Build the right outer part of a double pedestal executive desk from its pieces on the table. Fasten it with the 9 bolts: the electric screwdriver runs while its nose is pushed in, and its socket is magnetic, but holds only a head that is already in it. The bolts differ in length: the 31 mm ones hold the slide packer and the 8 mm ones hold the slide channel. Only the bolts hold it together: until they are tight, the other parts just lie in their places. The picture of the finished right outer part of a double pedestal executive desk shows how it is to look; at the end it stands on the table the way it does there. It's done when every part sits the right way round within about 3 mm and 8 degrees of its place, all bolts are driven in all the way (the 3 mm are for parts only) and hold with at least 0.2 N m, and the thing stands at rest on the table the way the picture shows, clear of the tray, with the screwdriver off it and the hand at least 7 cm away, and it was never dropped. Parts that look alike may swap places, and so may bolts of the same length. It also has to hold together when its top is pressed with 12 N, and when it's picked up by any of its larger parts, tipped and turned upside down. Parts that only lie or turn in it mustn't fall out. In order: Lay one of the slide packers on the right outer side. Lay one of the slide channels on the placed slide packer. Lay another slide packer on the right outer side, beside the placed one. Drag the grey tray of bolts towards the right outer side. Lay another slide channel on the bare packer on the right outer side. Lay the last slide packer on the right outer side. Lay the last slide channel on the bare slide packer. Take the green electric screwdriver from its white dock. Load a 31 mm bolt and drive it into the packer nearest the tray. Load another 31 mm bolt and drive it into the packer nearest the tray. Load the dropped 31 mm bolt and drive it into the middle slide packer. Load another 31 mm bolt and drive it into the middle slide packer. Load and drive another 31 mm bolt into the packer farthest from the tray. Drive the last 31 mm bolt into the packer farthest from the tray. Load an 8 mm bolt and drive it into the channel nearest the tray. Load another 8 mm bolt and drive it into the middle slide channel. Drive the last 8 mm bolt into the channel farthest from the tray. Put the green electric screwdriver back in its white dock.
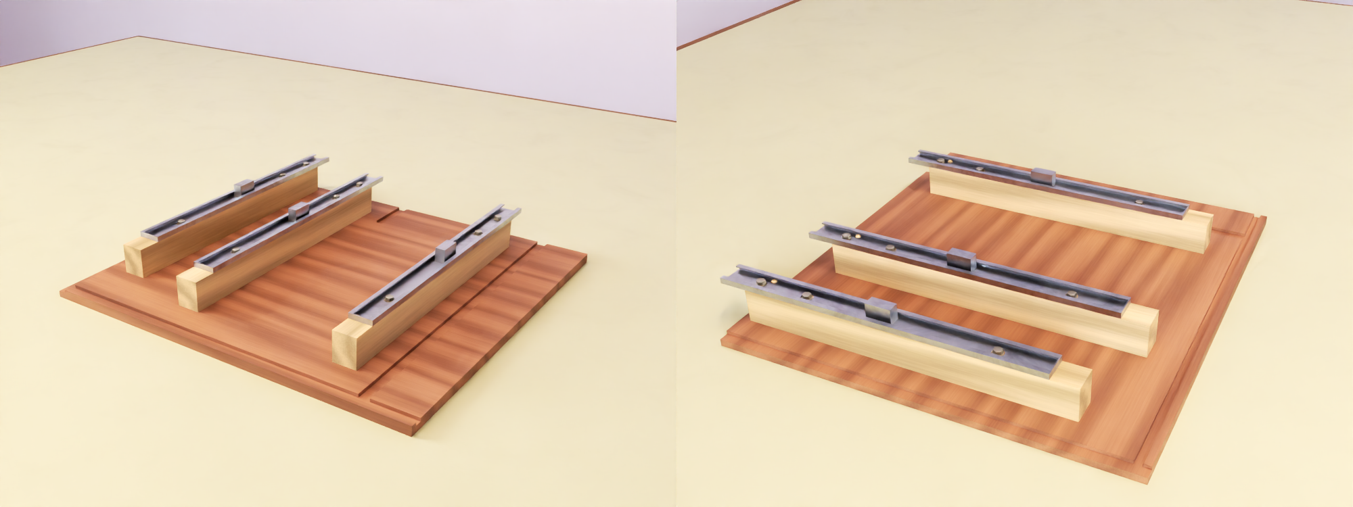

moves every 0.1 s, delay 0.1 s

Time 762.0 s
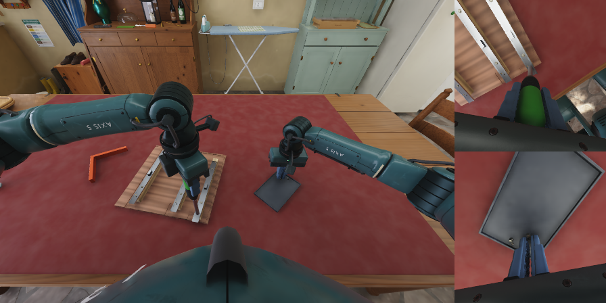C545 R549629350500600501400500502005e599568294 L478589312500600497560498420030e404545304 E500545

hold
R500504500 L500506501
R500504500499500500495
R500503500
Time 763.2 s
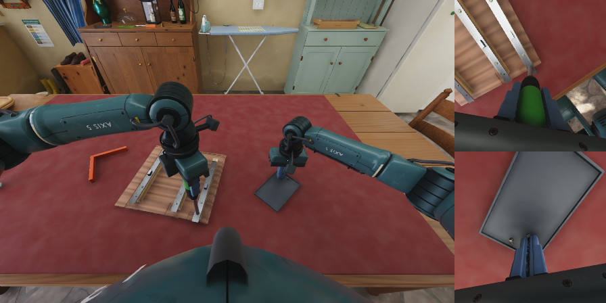C545 R549629350500600500400500502002e599568294 L478589312500600497560498420030e404545305 E500545

L500505500
L499502501
L499499501
L499497500
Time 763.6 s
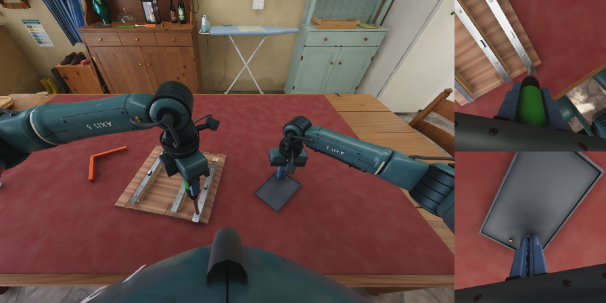C545 R549629350500600500400500502002e599566295 L478588312500600497560498420030e404544305 E500545

L500496500
L500495500
L500495500
hold
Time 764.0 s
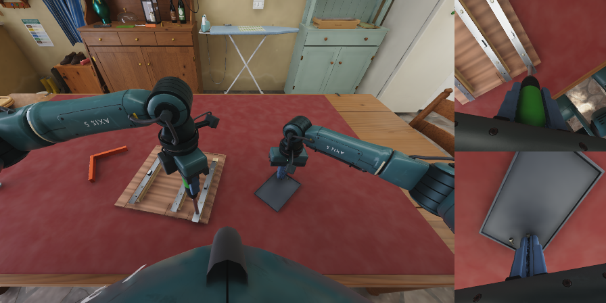C545 R549629350500600500400500502002e599566295 L478586312500600497560498420030e405543305 E500545

L500499501
L500499501
hold
L500499500
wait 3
Le501507500
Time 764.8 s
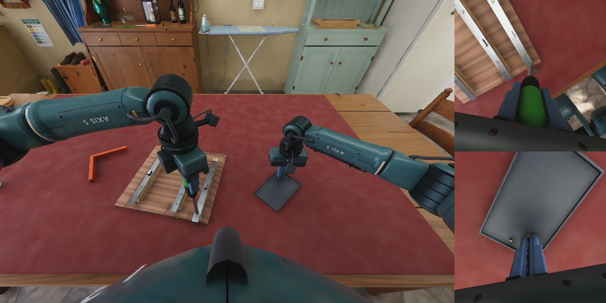C545 R549629350500600500400500502002e599566295 L478586312500600497560498420030e405543305 E500545

hold
hold
hold
hold
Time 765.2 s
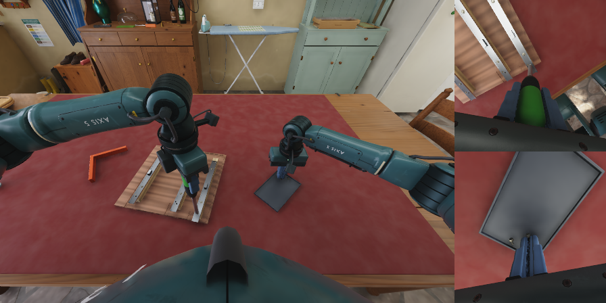C545 R549629350500600500400500502002e599565295 L478586312500600497560498420030e405545305 E500545

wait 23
R500502500 L500498501
R500499499 L500495501
R498493499501501502500 L500492500
R497485499500504504500 L500490499e500490501
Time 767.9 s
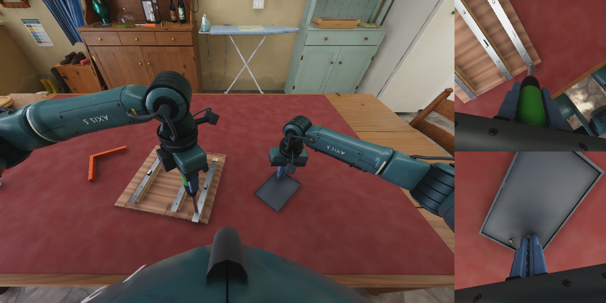C545 R549628349499600500400499503002e600565294 L478584312500600497560498420030e405544304 E500545

R494480497499509507500 L501491500e499487501
R491478495498513511500 L500493501
R488478493497517514500 L500495500e499491500
R484481491496520517500 L500497500
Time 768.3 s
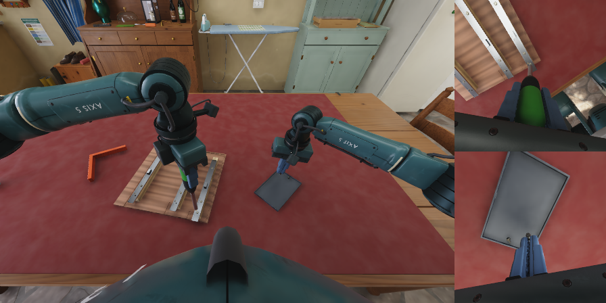C545 R545617347483599500404484522002e604563292 L478580312500600497560498420030e405538305 E500545

R481484489494521519500 L501494501500498500500
R480485488493521519500 L502488501500494500500
R479487487491521519500 L506480502501490500500e506483503
R478489486490520519500 L510472503501486500500e510471504
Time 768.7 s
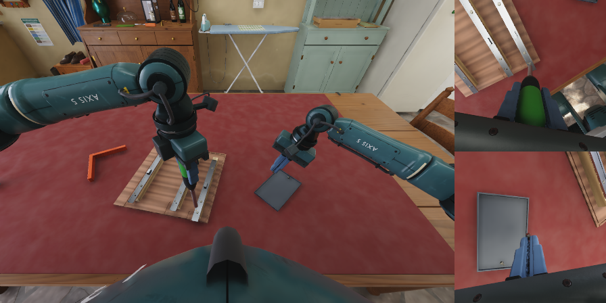C545 R536611342456590500424463554002e609567285 L480576313500600498567498425030e406535305 E500545

R477491486488519519500 L515468506500482500500
R476492486487519519500 L520467509501480500500e522473507
R477492486486518519500 L526468511501479501500e526465505
R478493485484516519500 L530473513501479500500
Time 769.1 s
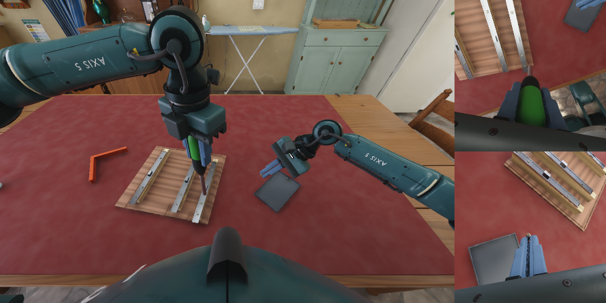C545 R525608336432573501456458579002e612572279 L488563316500600499586499448030e415522308 E500545

R478493485483514519500 L533479514501480500500
R477493486483513519500 L534485514501480500500
R478495485482512518500 L531492512501483500500
R479494486481511518500 L525498510501487499500
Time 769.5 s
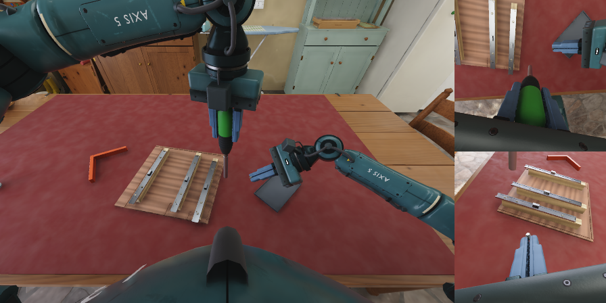C545 R515605329414550500485473595002e612578273 L503555322500600500597500476030e430515310 E500545

R481494487482509517500 L516504507501491499500
R484495489485507515500 L508508504501495500500
R488496492488505511500 L503509501500498500500
R492497495492503507500 L501506500
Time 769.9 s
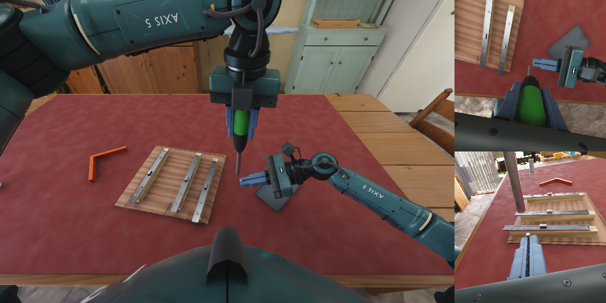C545 R508603325405530501500495600002e610584268 L508558324500600500599500485030e434516311 E500545

R495499497496501504500 L500504500
hold
R500500500500500500500
hold
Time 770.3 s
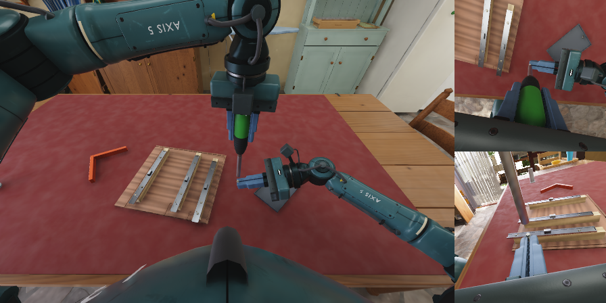C545 R507602324404526501501499600002e609585267 L508560324500600500599500485030e434516311 E500545

hold
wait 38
L500502500
L500506499
L500509499
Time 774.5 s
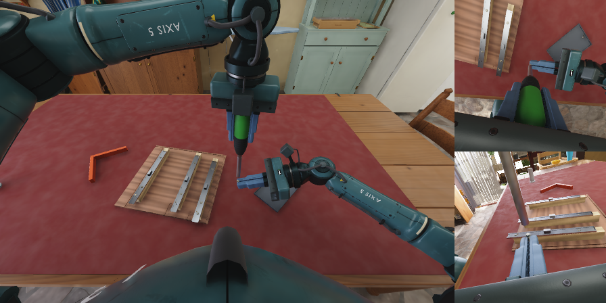C545 R507602324404527501501499600002e609585267 L508561324500600500599500485030e434517312 E500545

L500508499
L500505500
hold
hold
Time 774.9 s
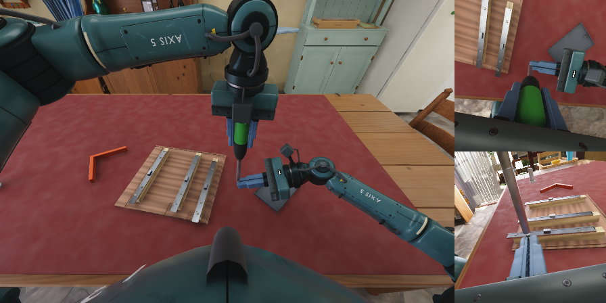C545 R507602324404527501501499600002e609585267 L508564324500600500599500485030e434518312 E500545

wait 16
L500500500
L500501500
L500502500
L500502500
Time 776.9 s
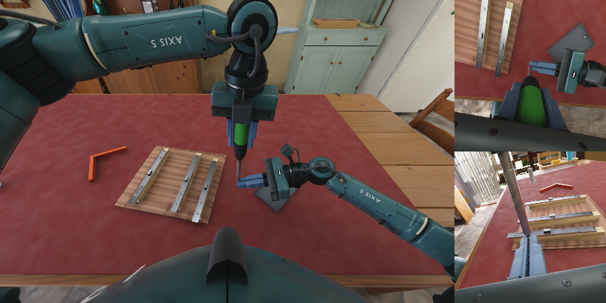C545 R507602324404527501501499600002e609585267 L508564324500600500599500485030e434519312 E500545

hold
L500501499
L500502499
L500502500500503500500
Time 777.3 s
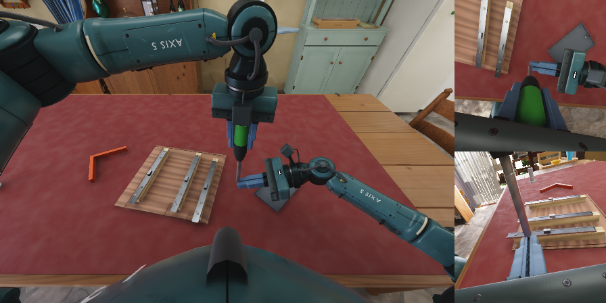C545 R507603324404527501501499600002e609585267 L508565324500600500599500485030e434519312 E500545

L500501500500508500500
L500501500500512500500
R500499499 L500500499500513500500
L501500500500512500500
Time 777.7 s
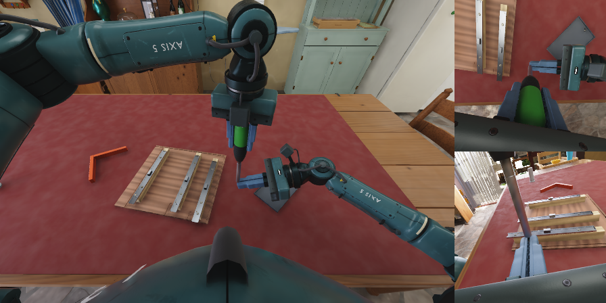C545 R507603324404527501501499600002e609585267 L508566324500600500595500469030e434520312 E500545

R500499500 L501501500500512500500
L501501500500513500500
L500501500500513499500
L500500500500512499500
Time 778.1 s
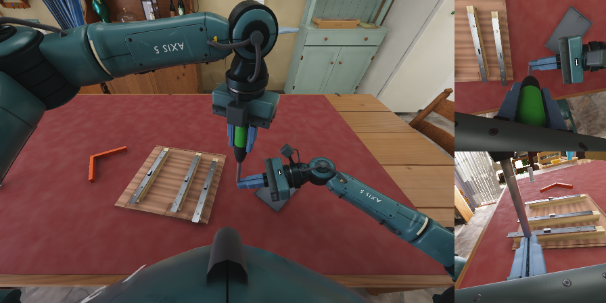C545 R507603324404527501501499600001e609585267 L508566324500600500587500451030e434521312 E500545

L500501500500512499500
L501501500500512500500
L501501500500512500500
L500500500500512499500
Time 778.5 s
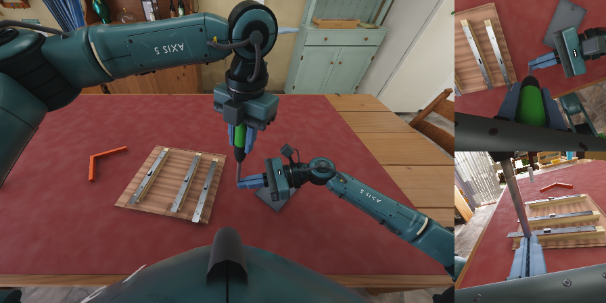C545 R507603324404527501501499600002e609585267 L508566324500600500577500436030e434521313 E500545

L500500500500512499500
L500501500500513499500
L501501499500513499500
L501501499500512499500
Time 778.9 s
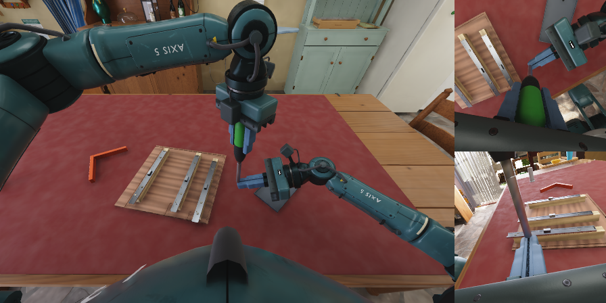C545 R507603324404527501501499600001e609585267 L508566324500600500563500422030e434522313 E500545

L501500500500512500500
L500500500500512499500
L500501500500512499500
L500501500500512499500
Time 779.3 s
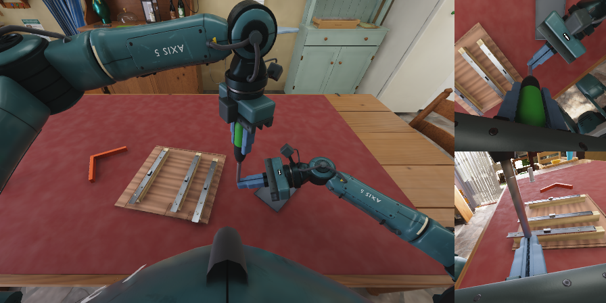C545 R507603324404527501501499600002e610585267 L508566324500600500547500412030e434523313 E500545

L501500500500513500500
L501500500500504500500
L500501500500491499500
L500501500500484499500
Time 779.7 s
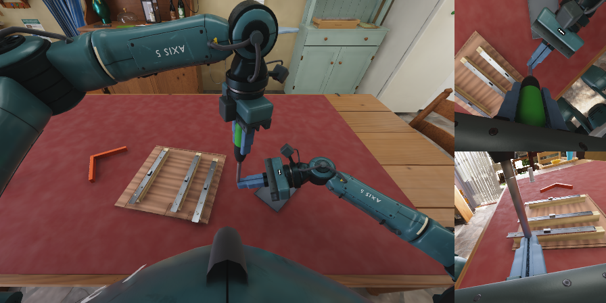C545 R507603324404527501501499600001e609585267 L508566324500600500544500410030e434523313 E500545

L500501500500482499500
L501500500500487500500
L501500500500494500500
hold
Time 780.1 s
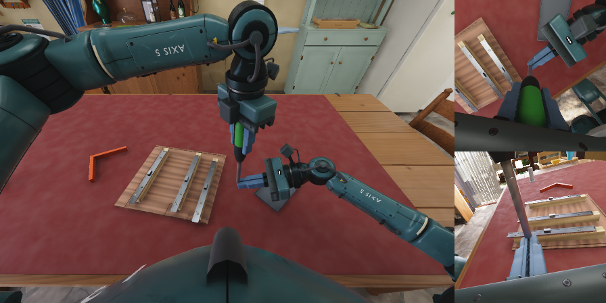C545 R507603324404527501501499600002e609585267 L508566324500600500560500420030e434522313 E500545

L500501500500500499500
Le499506501
hold
hold
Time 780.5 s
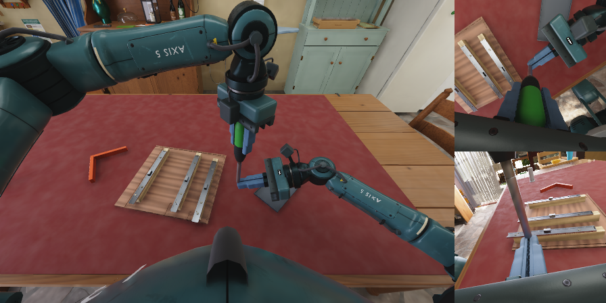C545 R507603324404527501501499600002e609585267 L508566324500600500560500420030e434524313 E500545

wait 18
R500499500500500500514
R500500500500500500508
hold
hold
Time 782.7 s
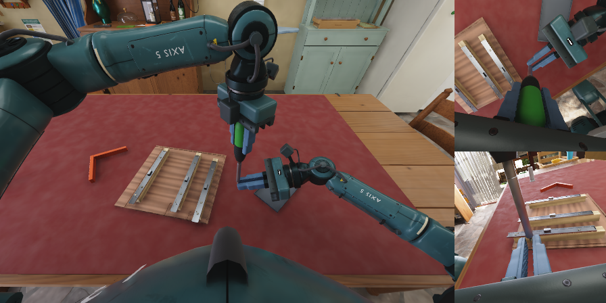C545 R507602324404527501501499600010e609585267 L508566324500600500560500420030e434524313 E500545

hold
hold
hold
hold
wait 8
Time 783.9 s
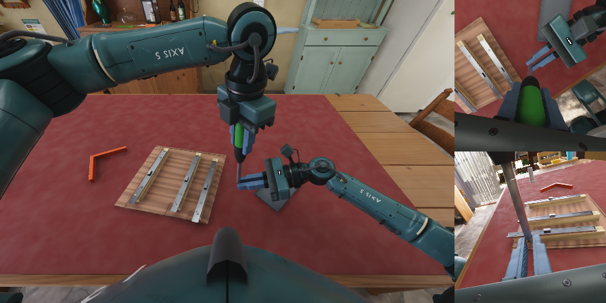C545 R507603324404527501501499600010e609585267 L508566324500600500560500420030e434524313 E500545

hold
hold
hold
hold
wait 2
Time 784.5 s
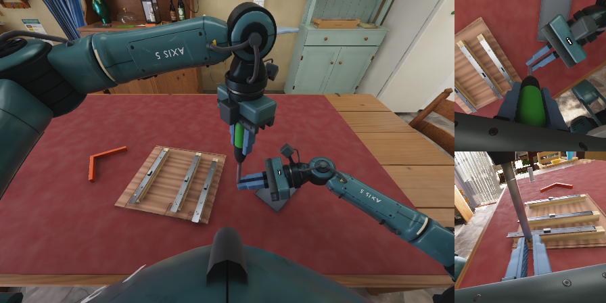C545 R507603324404527501501499600010e609585267 L508566324500600500560500420030e434524313 E500545

hold
hold
hold
hold
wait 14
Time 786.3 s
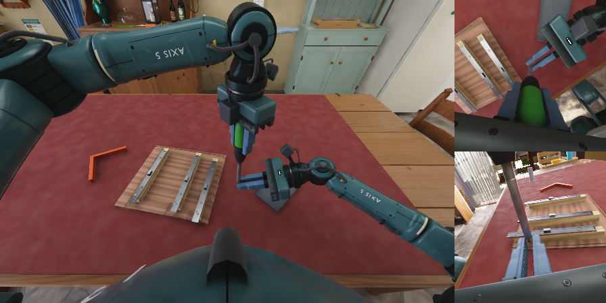C545 R507603324404527501501499600010e609585267 L508566324500600500560500420030e434524313 E500545

R502499499
R505498500 L499499500
R510498501501500498500 L495500499
R515498501503499497500 L489501498
R518499503506498495500 L480503498
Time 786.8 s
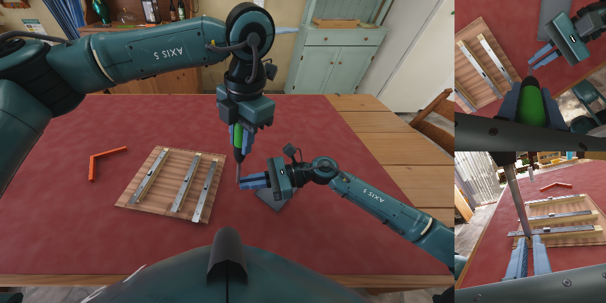C545 R510602324404529501501498600010e612583266 L506566324500600500560500420030e432524313 E500545

R521502506510496491505 L472505498499500500500
R521504509514494487500 L464507497
R520506511516492484500 L459508496
R519508512517490483500 L457509496499500501500
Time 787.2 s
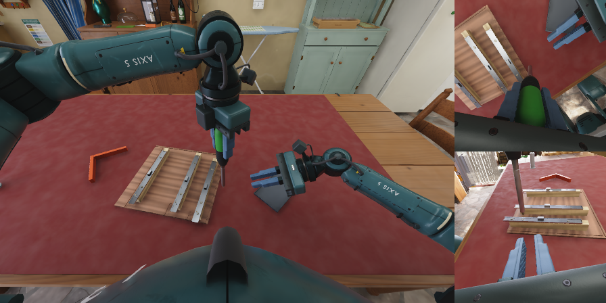C545 R519603327410543501492481598015e615577268 L493569322501600499560499420030e417527310 E500545

R519508513518489482500 L457509497498500501500
R519508514517488482500 L458510497
R520508514516487482500 L458511496
R520508513515486482500 L463512496
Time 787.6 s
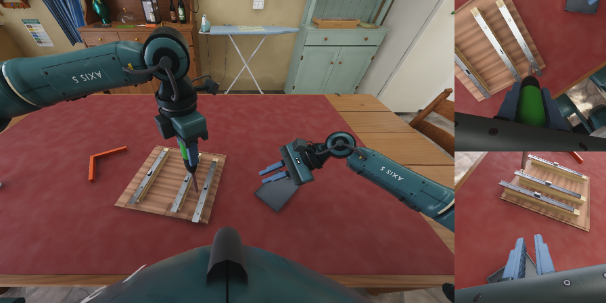C545 R528607333425566500467462587015e615572274 L474574321500600498560498420030e400532302 E500545

R520508513514485482500 L470513497499500500500
R520508513513483482500 L480513498
R521508513512482481500 L489511499
R522509513511482481500 L495508500500500501500
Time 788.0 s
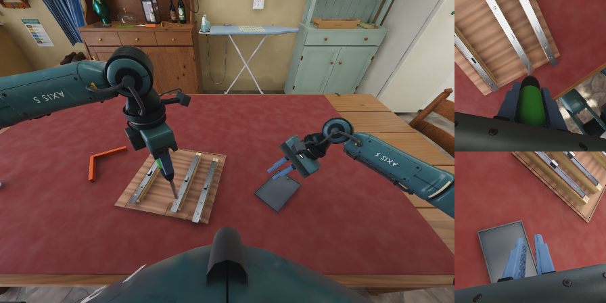C545 R537610339446584500437459566015e613568280 L462580320500600497560497420030e392535296 E500545

R522509513509481481500 L498504500
R521509513508480481500 L500502500
R520510512507480482500
R519511511505480482500
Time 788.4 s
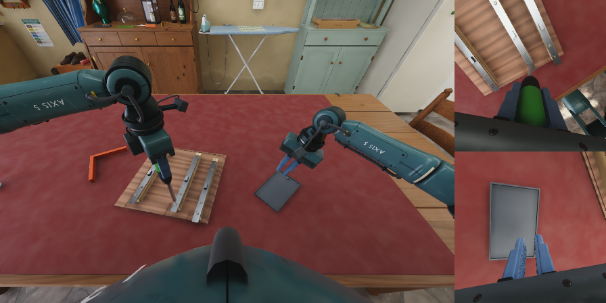C545 R547614345473596501411474538015e609565287 L461582320500600497560498420030e391536295 E500545

R518512510503481483500
R514513508502485486500
R511515506502489490500
R507514504501493494500
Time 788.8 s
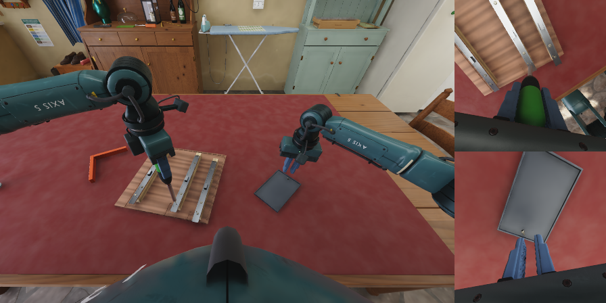C545 R554620349496600501401496512015e605564291 L461582320500600497560498420030e391536295 E500545

R503512502500496497500
R500508500
R500505500
R500503500
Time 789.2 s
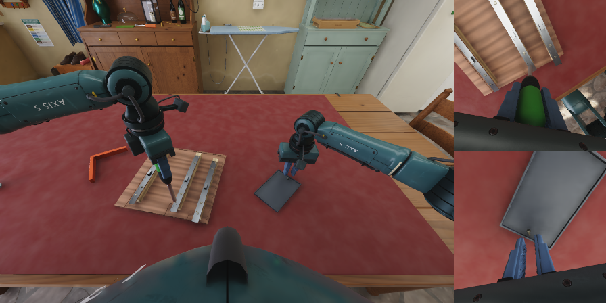C545 R555625349500600501400500507015e604565292 L461582320500600497560498420030e391536295 E500545

hold
hold
hold
hold
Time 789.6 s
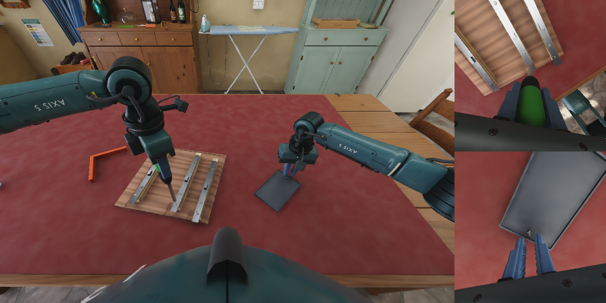C545 R555625349500600501400500507015e604565292 L461582320500600497560498420030e391536295 E500545

hold
hold
hold
hold
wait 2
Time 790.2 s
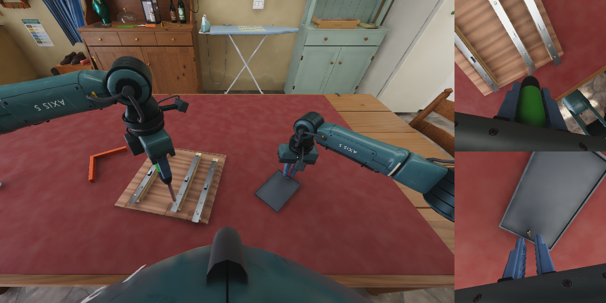C545 R555625349500600501400500507015e604565292 L461582320500600497560498420030e391536295 E500545

hold
hold
hold
hold
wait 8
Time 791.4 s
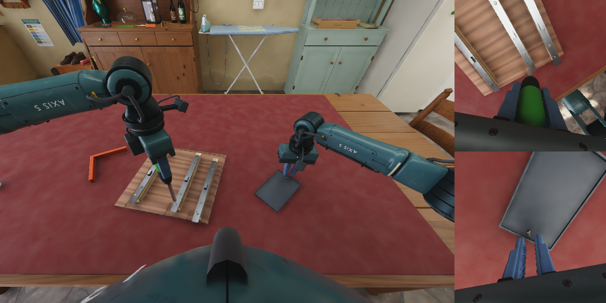C545 R555625349500600501400500507015e604565292 L461582320500600497560498420030e391536295 E500545

hold
hold
hold
hold
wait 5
